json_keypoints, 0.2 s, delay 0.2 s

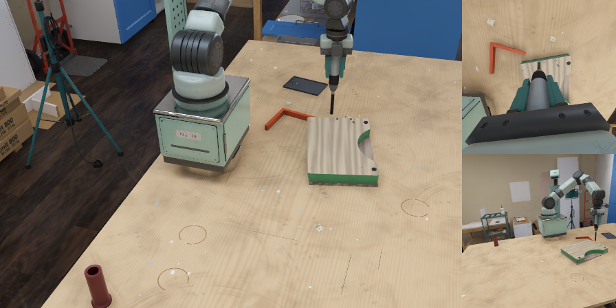R 329 276 971, 1 0 -100, 97 24 1, 32. Camera 557 -1236 1749, -30 76 -58, 94 34 -5
{"arm": {"points": [328.4, 275.5, 1090.6, 304.3, 269.5, 970.3, 354.6, 282.0, 970.8]}}

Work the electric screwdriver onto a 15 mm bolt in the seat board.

{"arm": {"points": [328.4, 275.4, 1091.5, 319.8, 273.2, 971.4, 339.2, 278.0, 971.6]}}
